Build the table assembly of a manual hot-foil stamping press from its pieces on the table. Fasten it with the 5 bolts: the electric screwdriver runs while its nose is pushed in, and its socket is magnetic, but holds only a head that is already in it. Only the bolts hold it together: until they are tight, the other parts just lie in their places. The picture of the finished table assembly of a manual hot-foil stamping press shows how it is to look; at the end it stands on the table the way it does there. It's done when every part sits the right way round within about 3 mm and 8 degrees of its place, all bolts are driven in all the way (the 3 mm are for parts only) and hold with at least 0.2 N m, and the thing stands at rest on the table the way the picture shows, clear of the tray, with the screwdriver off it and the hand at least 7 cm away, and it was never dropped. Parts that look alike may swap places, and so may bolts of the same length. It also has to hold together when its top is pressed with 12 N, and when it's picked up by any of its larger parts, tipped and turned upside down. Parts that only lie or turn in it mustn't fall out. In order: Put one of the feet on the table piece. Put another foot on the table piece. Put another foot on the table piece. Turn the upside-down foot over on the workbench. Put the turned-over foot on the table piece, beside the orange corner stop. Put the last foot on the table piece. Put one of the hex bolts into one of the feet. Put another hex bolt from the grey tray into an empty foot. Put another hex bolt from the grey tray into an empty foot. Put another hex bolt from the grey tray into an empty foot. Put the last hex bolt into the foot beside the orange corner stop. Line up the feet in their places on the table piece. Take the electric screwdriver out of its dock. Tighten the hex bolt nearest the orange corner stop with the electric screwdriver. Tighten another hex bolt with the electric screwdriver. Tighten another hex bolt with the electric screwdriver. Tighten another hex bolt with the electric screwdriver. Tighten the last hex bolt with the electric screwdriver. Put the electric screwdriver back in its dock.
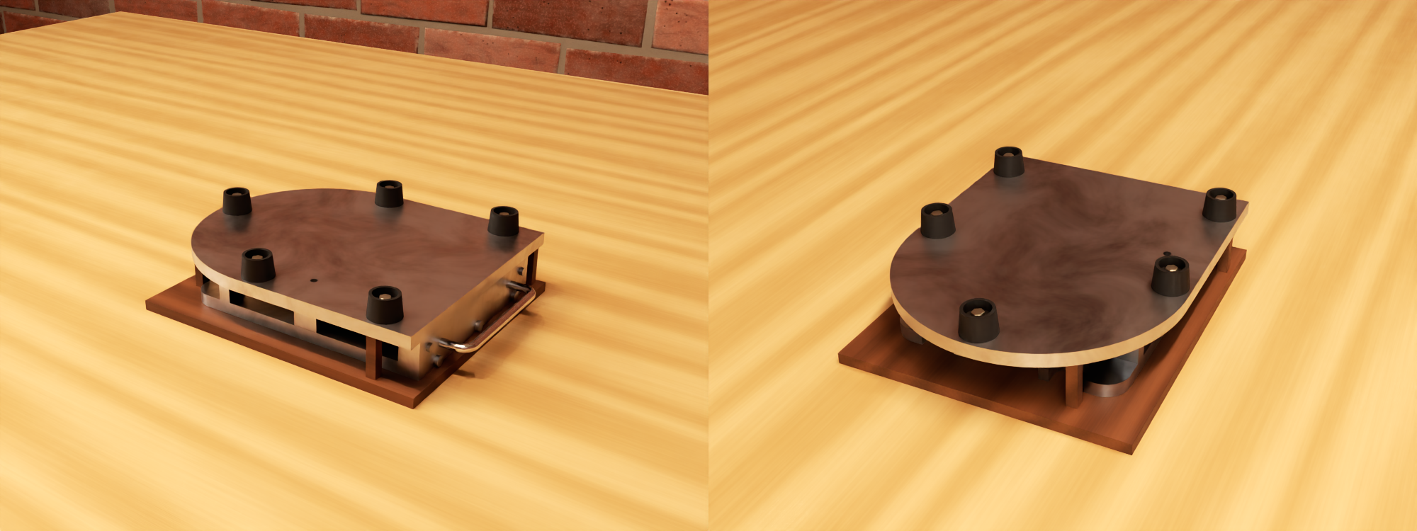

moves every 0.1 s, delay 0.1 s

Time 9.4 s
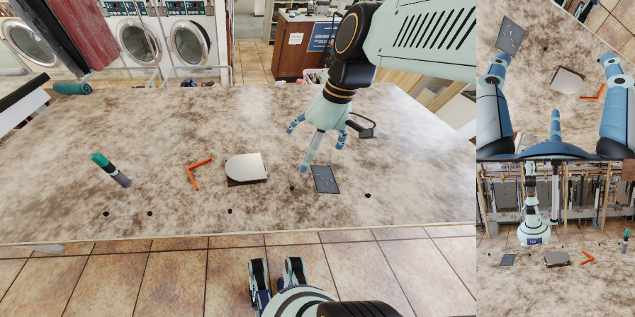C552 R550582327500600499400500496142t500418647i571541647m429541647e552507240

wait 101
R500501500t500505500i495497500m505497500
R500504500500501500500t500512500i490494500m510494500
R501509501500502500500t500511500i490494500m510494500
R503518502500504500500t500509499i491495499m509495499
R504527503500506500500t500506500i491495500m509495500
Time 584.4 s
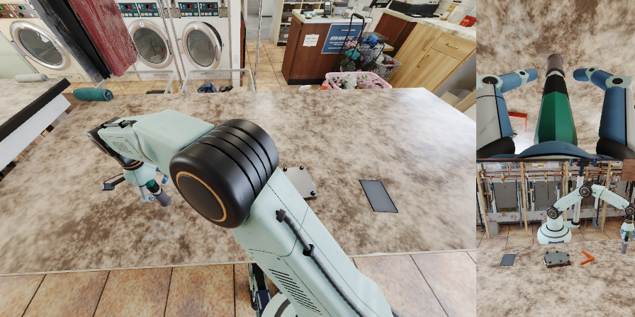C551 R424630322497600498476501597062t500461641i533520640m467520641e497541281

R500500500
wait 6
Rt500503497i496497494m504498494
Rt500505494
Ri496497494m503498494
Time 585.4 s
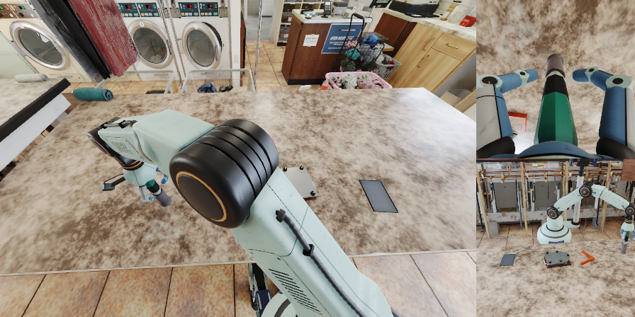C551 R424629322497600498476501597054t500464638i530517636m470518637e497541281

Rt500503497i496498497m503498496
Rt500501498i496498498m504497497
Rt500501498i496498499m504497498
Rt500502498i495497500m504498500
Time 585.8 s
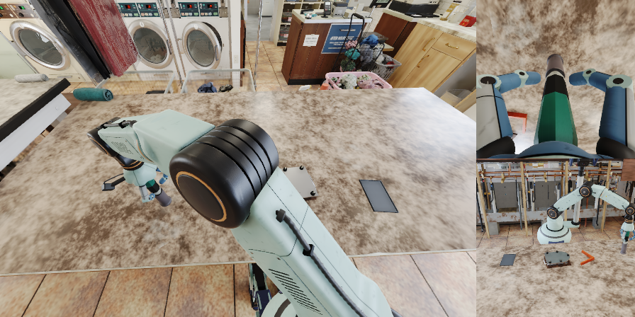C551 R424629322497600498476501597046t500466634i526515633m474515633e497541281

Rt500503499i495497500m504497500
Rt500504499i495497500m504498500
Rt500504500i495497500m505497500
Rt500503500i495497500m505498500
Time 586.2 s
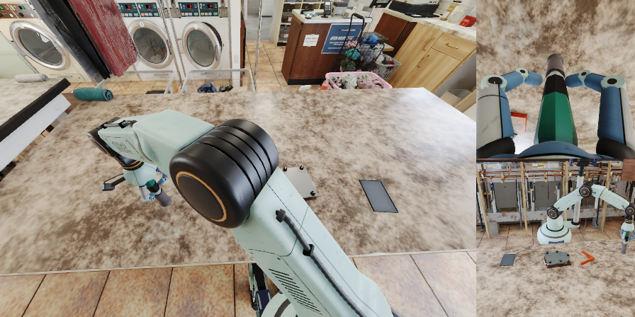C551 R424629322497600498476501597036t500471633i520512633m478513633e497541281

Rt500506500i498499500m500500499
Ri500500499m499500499
Rt500505500
Rt500504500
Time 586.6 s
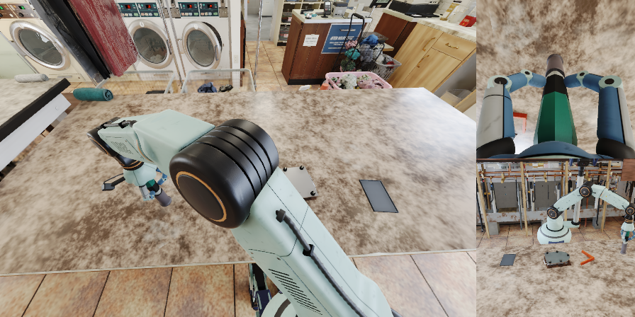C551 R424629322497600498476501597032t500477633i520512633m477513633e497541281

Rt500501499i495497498m504498498
Rt500503497i491495495m509496496
Rt500506495i488493492m512493493
Rt500507496i489493493m511494494
hold
Ri489494494
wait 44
Ri490493494
hold
hold
hold
hold
hold
R500498499t500510494i485491490m515492491
R501494499t500517489i477487481m523488482
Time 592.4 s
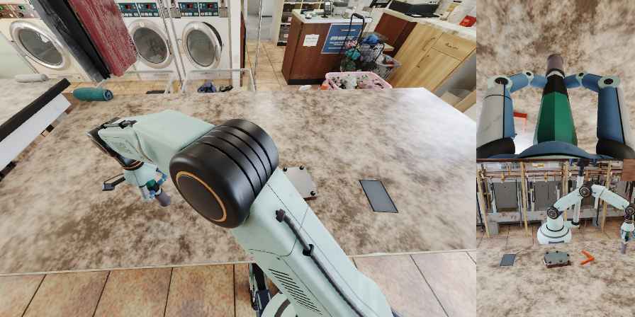C551 R424630322497600498476501597029t500477632i518510632m479512632e497541281

R501487499t500518488i475485479m525487480
R500476500
R500468501
R499464501t500518487m524486480
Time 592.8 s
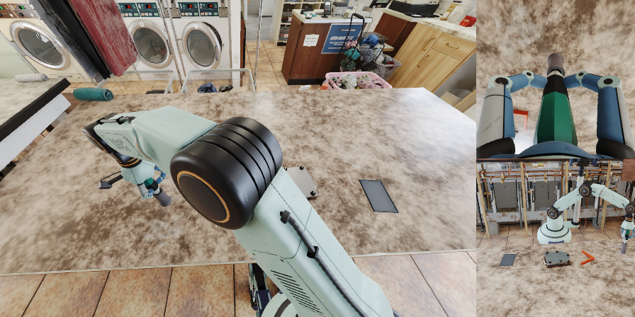C551 R424623322497600498476501597029t500477632i519510633m480512632e499538279

R500464500
R500465500
R502468500499501500500
R505475501499503500500
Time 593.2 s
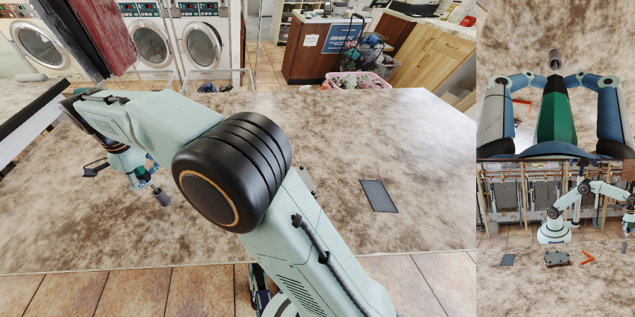C551 R424608322497600498476501597029t500477632i519510633m480512632e500536278

R509483501500505500500i474486478
R514491501500509499500
R519496502499513499500
R523499503499516499500
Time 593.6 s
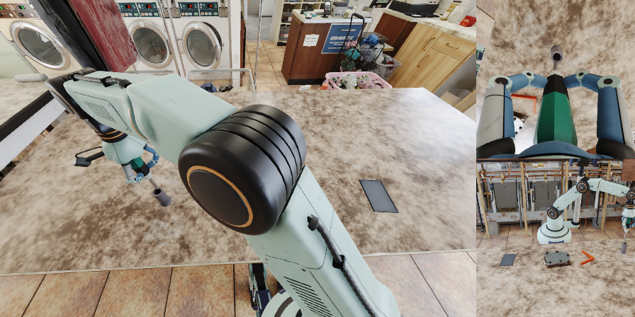C551 R428602323497600498487502599029t500478632i519510633m480512632e505532277

R526499504500517499500
R528498503500518499500
R527498502500518500500
R527498502499518500500
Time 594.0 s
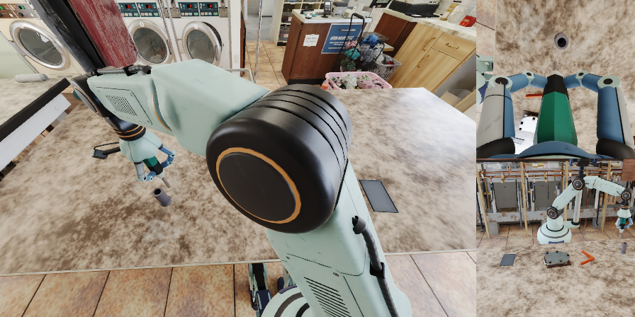C551 R440602324497600498513502599029t500478632i519510633m480512632e513525276

R528499503499518499500
R527499504499518499500
R527499504500518499500
R528499503500519499500
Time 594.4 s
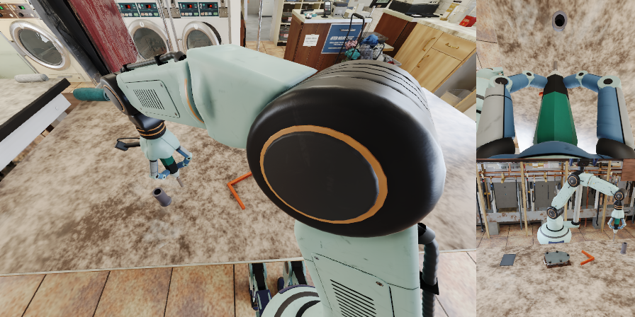C551 R451602326497600498539503592029t500478632i519510633m480512632e521521274

R528498502500518499500
R528498503499518499500
R527498504499518499500
R528499504500518499500
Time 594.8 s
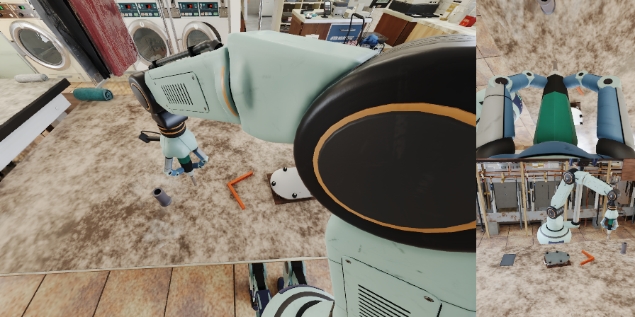C551 R464602327497600498563503578029t500478632i519510633m480512632e529517271

R528498503500518499500
R528498502500518499500
R527499503500518499500
R527499504500518499500
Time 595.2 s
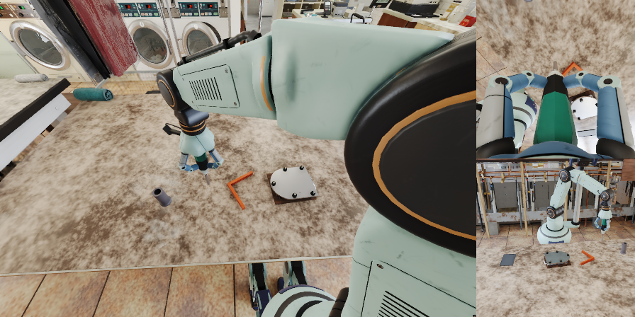C551 R476602328498600498582503558029t500478632i519510633m480512632e536514268

R527498503500518499500
R528498503500518499500
R528499502500518499500m524485480
R527499502500518499500
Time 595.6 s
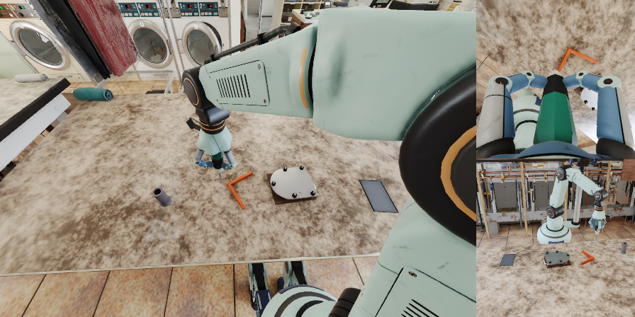C551 R487601330498600499594502534029t500478632i519510633m480512632e541512265

R527499503500518499500
R528499503500518499500m524486480
R528499503500518499500
R528498503500518500500
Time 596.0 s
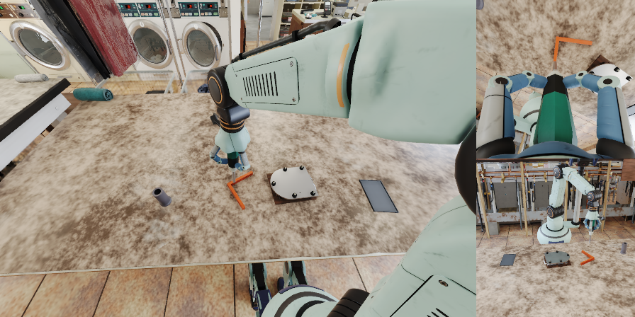C551 R500602331499600499600501507029t500477632i518510633m479512632e545510262

R528499503500518500500i475486478
R528499503500517499500
R529500503500515499500
R533502504500512499500
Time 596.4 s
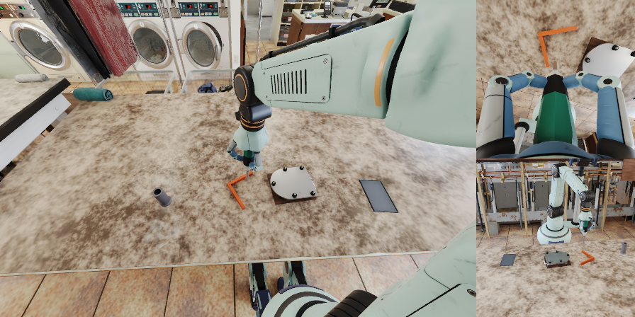C551 R512602332499600499598501480029t500477632i518510633m479512632e548509258

R538504504500509499500
R540506505
R539507505500502499500
R532506504
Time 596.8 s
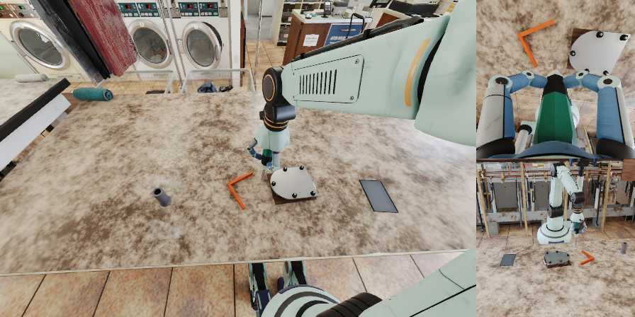C551 R528604334499600499595501469029t500478632i518510633m479512632e550508257

R525504503
R517502502
R510501501
R506500501
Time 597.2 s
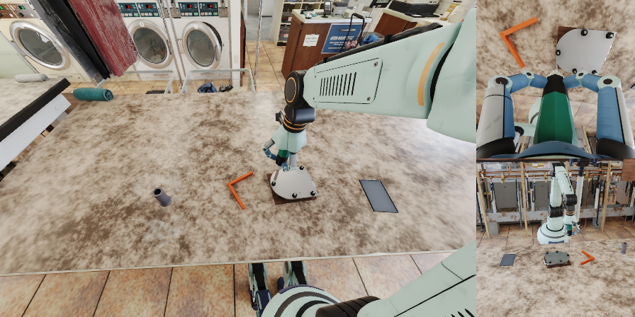C551 R538606335499600499595500469029t500478632i518510633m479512632e551508257

R504500501
hold
hold
hold
